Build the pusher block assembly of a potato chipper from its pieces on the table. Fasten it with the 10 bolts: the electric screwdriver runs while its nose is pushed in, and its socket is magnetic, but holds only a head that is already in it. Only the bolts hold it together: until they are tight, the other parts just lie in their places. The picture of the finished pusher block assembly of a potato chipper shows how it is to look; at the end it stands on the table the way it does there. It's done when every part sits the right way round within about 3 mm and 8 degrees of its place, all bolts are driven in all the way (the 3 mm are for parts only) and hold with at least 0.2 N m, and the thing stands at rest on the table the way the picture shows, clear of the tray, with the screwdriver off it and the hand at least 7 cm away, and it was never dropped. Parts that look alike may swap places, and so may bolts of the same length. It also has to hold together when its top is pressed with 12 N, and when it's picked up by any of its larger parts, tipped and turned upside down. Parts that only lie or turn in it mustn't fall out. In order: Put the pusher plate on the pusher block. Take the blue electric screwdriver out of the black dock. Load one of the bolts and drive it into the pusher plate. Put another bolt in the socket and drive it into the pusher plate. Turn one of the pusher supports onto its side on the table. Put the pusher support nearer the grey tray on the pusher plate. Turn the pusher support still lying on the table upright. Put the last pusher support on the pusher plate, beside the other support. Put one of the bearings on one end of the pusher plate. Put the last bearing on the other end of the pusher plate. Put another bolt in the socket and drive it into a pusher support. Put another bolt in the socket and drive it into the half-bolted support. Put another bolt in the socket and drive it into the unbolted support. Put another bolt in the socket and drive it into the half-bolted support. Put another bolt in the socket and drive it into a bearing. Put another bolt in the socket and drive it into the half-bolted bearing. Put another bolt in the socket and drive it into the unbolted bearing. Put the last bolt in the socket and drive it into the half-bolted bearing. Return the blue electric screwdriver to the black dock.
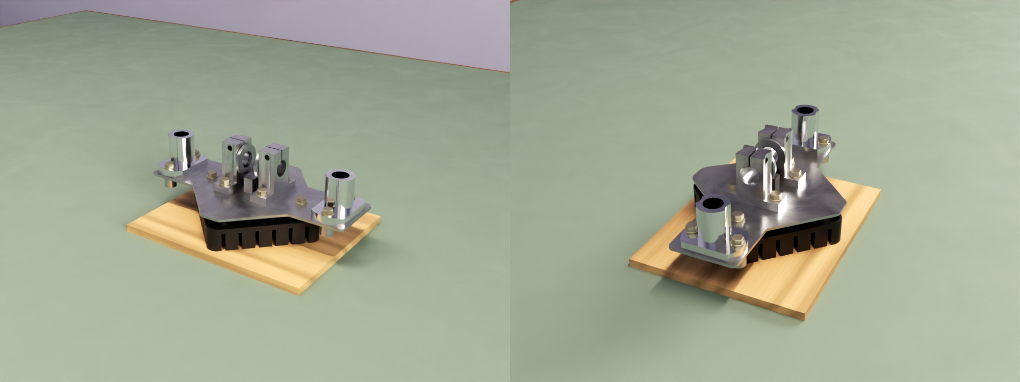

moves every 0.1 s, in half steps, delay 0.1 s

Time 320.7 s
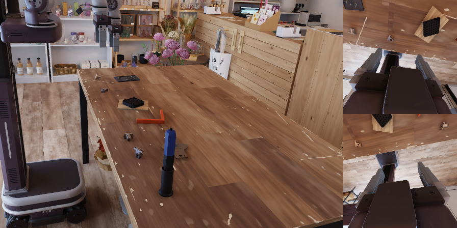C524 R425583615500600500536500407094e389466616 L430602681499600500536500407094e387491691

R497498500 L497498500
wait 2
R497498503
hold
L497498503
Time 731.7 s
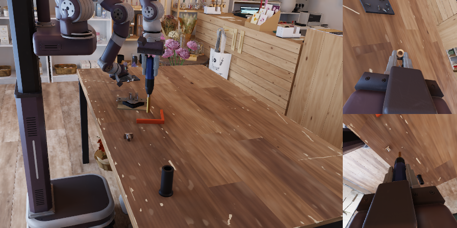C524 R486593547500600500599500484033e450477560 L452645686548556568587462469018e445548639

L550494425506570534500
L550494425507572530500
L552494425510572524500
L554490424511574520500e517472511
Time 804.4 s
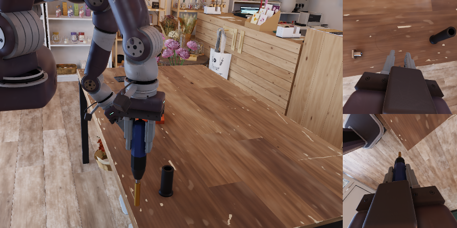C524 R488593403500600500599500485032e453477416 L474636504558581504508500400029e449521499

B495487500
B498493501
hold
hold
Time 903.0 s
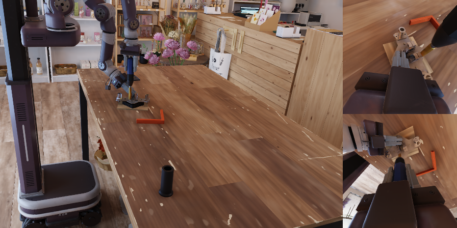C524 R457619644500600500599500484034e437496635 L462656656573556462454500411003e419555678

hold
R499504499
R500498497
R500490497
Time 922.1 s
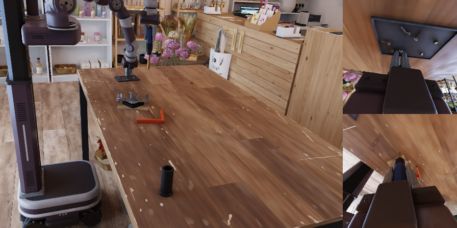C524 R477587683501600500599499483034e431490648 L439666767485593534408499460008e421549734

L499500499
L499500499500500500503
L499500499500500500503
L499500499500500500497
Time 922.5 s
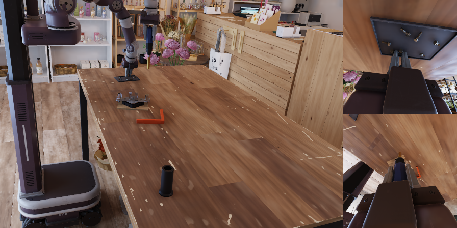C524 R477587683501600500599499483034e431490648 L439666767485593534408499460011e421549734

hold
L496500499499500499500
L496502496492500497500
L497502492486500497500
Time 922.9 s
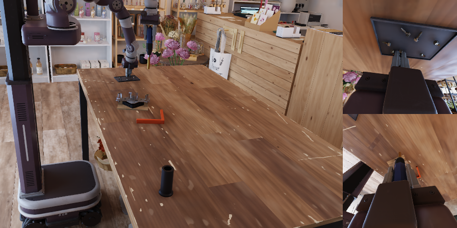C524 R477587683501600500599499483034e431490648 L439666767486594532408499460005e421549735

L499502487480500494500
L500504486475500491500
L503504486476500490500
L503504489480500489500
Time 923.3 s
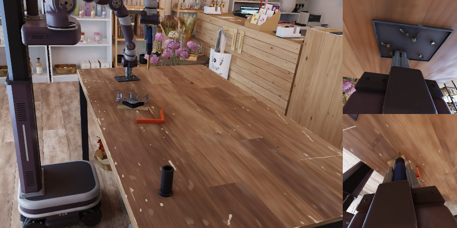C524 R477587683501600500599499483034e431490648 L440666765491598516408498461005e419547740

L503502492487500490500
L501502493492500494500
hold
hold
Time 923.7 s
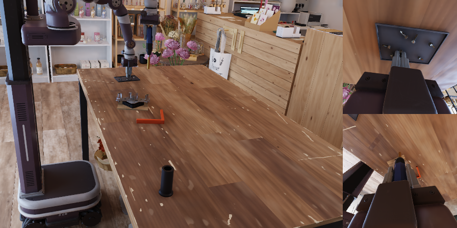C524 R477587683501600500599499483034e431490648 L441667764496600509408499461005e418546743

hold
hold
L499500499500500500495
hold
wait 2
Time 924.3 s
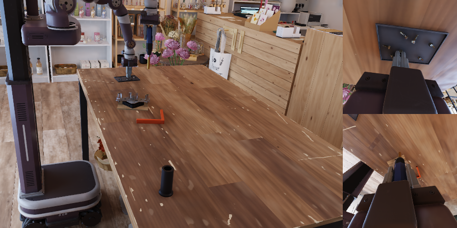C524 R477587683501600500599499483034e431490648 L441667764496600509408500461003e418546743

hold
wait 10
L496490499
L496480499
L500468500499500496500
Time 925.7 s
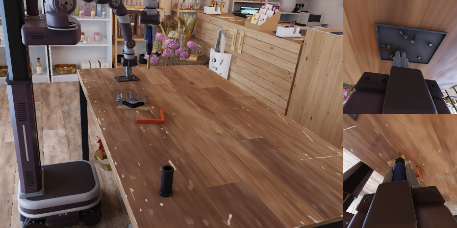C524 R477587683501600500599499483034e431490648 L440665764496600509408500461003e418544743

L500464497494500492500
L500464497492500491500
L500466497492502489500
L504468499504502476500
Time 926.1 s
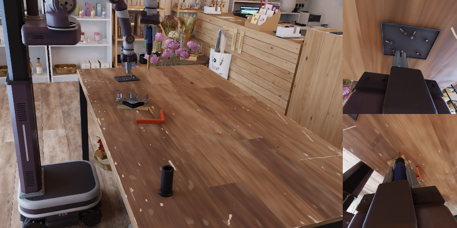C524 R477587683501600500599499483034e431490648 L441658764503600504408504461003e416536746

L508470506520500463500
L511470506530500456500
L513470501530500456500
L513474487520494463500
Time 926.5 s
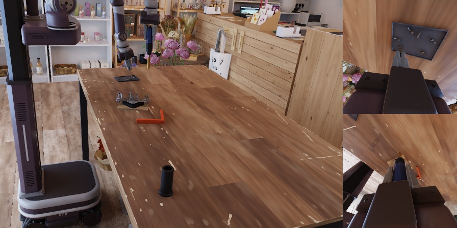C524 R477587683501600500599499483034e431490648 L443652765530593522414536465003e414530745

L516480465506490472500
L528486435494484469500
L540490407487478459500
L545488390477476452500
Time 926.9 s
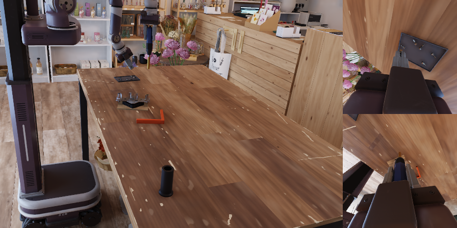C524 R477587683501600500599499483034e431490648 L449649754549583526430555455003e418532737

L547486383470476448500
L547484383465480448500
L546484384459484448500
L546482381452486449500
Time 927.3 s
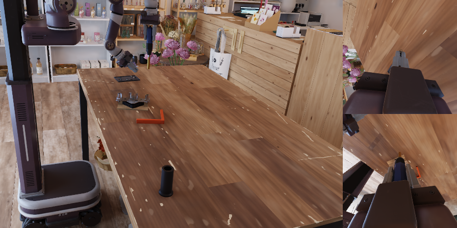C524 R477587683501600500599499483034e431490648 L459646730573566519462562432003e424540721

L544482380446490452500
L543482381442496456500
L541480380436500459500
L538478380435504463500
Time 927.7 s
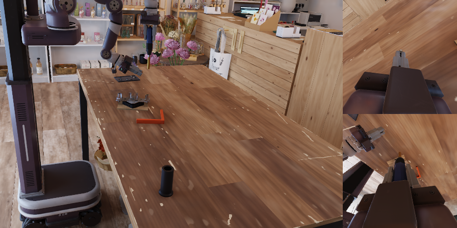C524 R477587682501600500599499483034e431490648 L469642706590543502484538409003e425549705

L538476380435506466500
L533476391446508474500
L526480407459508482500
L516486434476506490500
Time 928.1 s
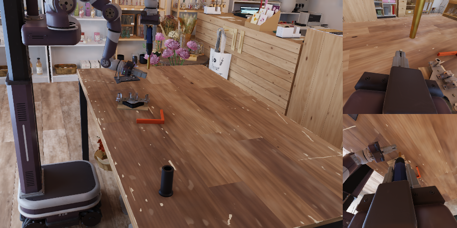C524 R477587682501600500599499483034e431490648 L476638683597522486484505401003e424557691

L509492460
L504496482497502500500
hold
hold
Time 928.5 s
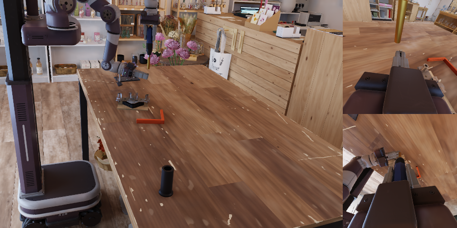C524 R477587682501600500599499483034e431490648 L478637678597520483483500401003e423557687

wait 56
R497496497
R497502494
R497508489501498501500
R496514484503498500500
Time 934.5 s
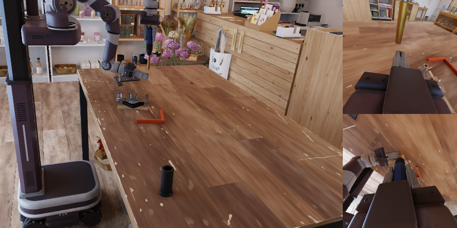C524 R477588681500600500599500484034e432490647 L478637678597520483483500401003e423557687

R496514484
R494512489
R497508494
R499504496
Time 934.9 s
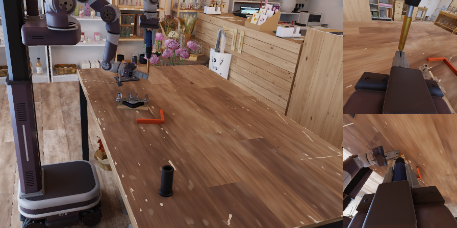C524 R477592679500600501599500484034e433491646 L478637678597520483483500401003e423557687

R499502499
R499502499
R496500499
R496498499
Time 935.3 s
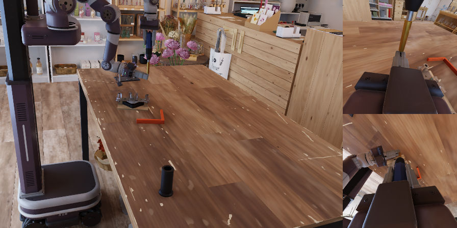C524 R477593679501600501599500484034e433491646 L478637678597520483483500401003e423557687

hold
R497498500501500501500
hold
hold
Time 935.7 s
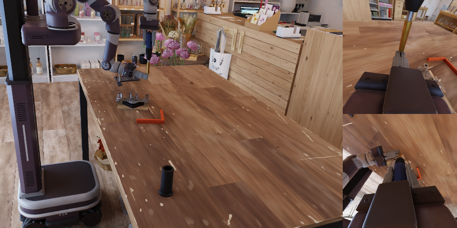C524 R477593678500600502599500484034e433491646 L478637678597520483483500401003e423557687

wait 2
R494502500
R494506500
R496508499
R496508499
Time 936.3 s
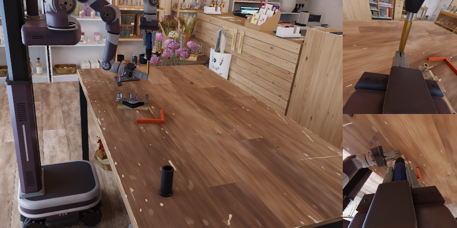C524 R477593678501600502599500484034e433491646 L477637678596521483483500401003e423557687

hold
hold
R496496501
R497492500
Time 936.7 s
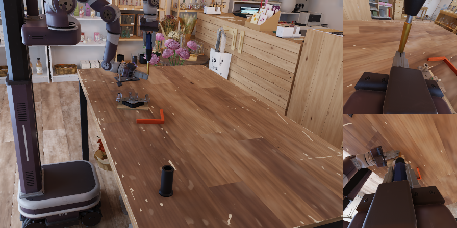C524 R477594678501600502599499484034e433491646 L478637678596520483483500401002e423557687

R497494500
hold
hold
hold
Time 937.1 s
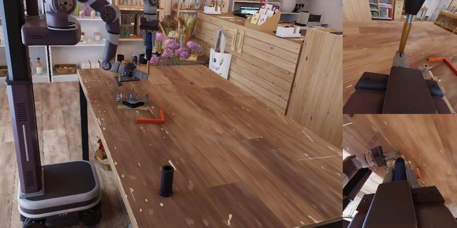C524 R477593678501600502599500484034e433491646 L478637678597520483483500401002e423557687

hold
L497498500500500500522
hold
hold
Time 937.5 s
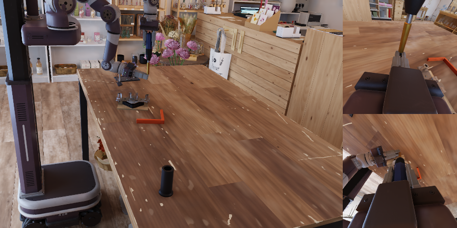C524 R477594678500600502599500484034e433491646 L478637678597520483483500401024e423557687

hold
hold
hold
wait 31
R497494500 L494498500
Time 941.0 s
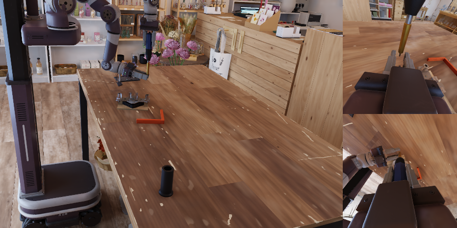C524 R477593678500600502599500484034e433491646 L478637678597520483483500401024e423557687

R497492500 L489500500500500500483
R497488500 L477506494500502503500
R497486500 L463514486501508507500e503506494
R500484500 L449526466506516514497
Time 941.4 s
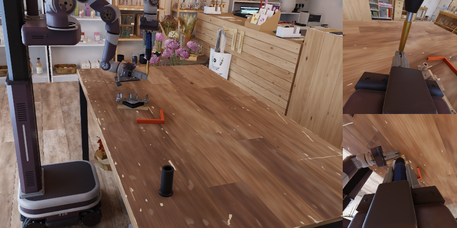C524 R477592678499600501599501484034e433491646 L474638677596521482482500402004e423557686

R497486497 L442532445508524523503
R499486499 L444534432510530527500
L449534432510532530500
R494498494 L463534446507526524500
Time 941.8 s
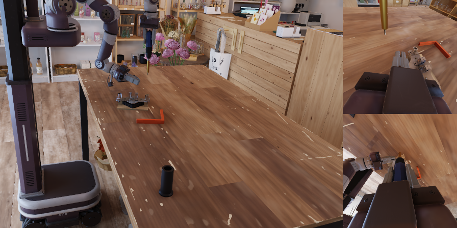C524 R477590678500600502599500484034e432490645 L463645666587538468465501406003e423555681

R487502487 L483532463506518514500
R475508472 L497530477504510507500
R462512453 L501528487501504504500
R451518436 L503522494
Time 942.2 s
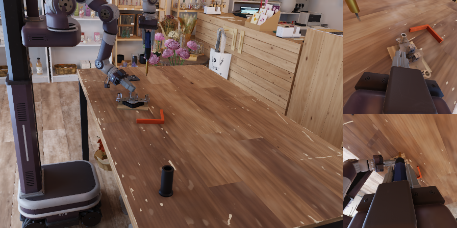C524 R474593674500600502599500484034e430488642 L461652659579548460455501411003e422557679

R445520425 L504516496
R442526425 L503512497
R445532431 L499510499
R452540443 L499506501
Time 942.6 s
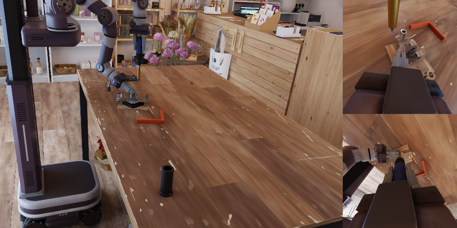C524 R463598659501600503599500484034e427485636 L461656658578548460454500411003e422560679

R463544460 L499504501
R476544479
R489542491
R497534500
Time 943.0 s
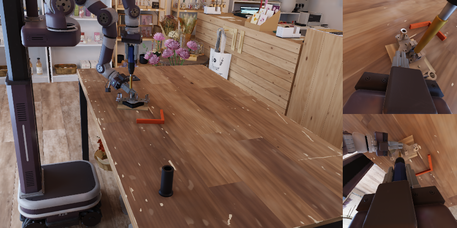C524 R456609651500600502599500484034e430490636 L462656658579547460454500411003e422561680

R499520501
R499506501
hold
R497496500
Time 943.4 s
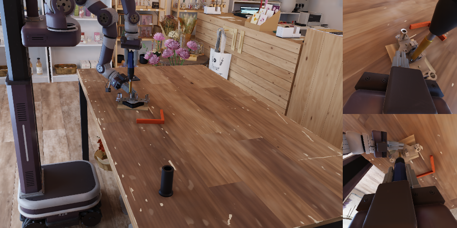C524 R457613651500600502599500484034e432492637 L462656658579547460454500411003e422561680

hold
hold
hold
hold
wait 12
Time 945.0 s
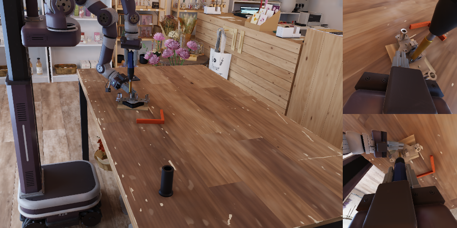C524 R456613651500600502599500484034e432492637 L462656658579547460454500411003e422561680

hold
hold
hold
hold
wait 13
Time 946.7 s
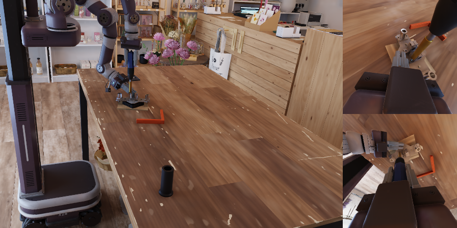C524 R456613651500600502599500484034e432492637 L462656658579547460454500411003e422561680

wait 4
R500498500
hold
R499500499
R499502499
R499506499
